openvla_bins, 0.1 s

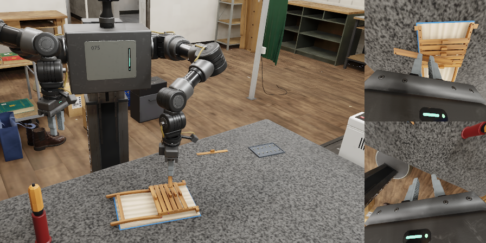R -428 26 1155, -6 89 45, -28 41 -87, 32. L -45 185 1264, -5 90 44, 4 44 -90, 17. Base. Camera 829, 5 -90 -44

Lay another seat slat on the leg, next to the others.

128 128 128 128 128 128 73 138 131 121 128 114 122 0 128 128 128
